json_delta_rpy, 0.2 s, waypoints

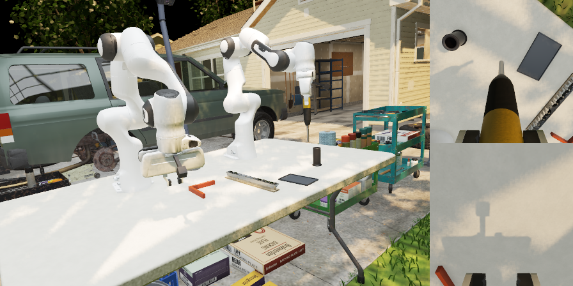R 570 -432 160, -13 4 -99, -26 -97 -1, 24. L 514 355 334, 8 -8 -99, 52 -85 11, 33. Camera 1389 -882 447, -78 60 -19, 62 78 -8

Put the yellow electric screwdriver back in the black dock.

{"right": {"position": {"x": 0.1, "y": 0.2, "z": 0.2}}, "left": {"position": {"x": -7.9, "y": 53.4, "z": -4.9}, "rotation": {"roll": 2.6, "pitch": 2.2, "yaw": 6.6}, "grip": 0.00}}
